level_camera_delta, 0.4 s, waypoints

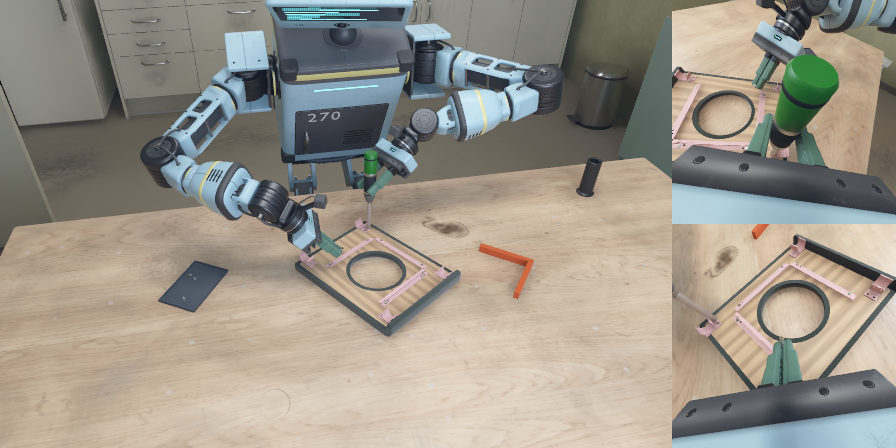R -10 804 963, 68 73 7, 12 -3 -99, 2. L 69 721 1105, -68 55 -49, -58 1 81, 31. Base. Camera 876, -1 60 80, 100 1 0

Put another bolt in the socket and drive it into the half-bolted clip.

R528527505503503495498 L499507500501500500469 B500500500
